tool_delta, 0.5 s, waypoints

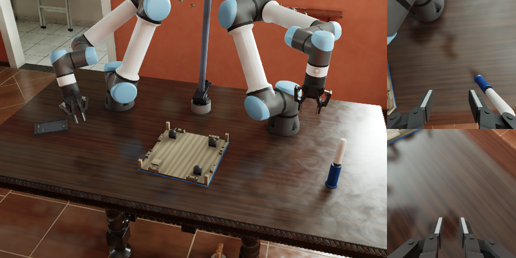R -506 966 1519, 27 89 -36, -80 -1 -60, 26. L 448 799 1325, 0 100 0, 94 0 -33, 56. Camera 1075, 0 56 83, 100 -1 0

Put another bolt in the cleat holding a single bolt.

R400554450489528517500 L500500500500500500500
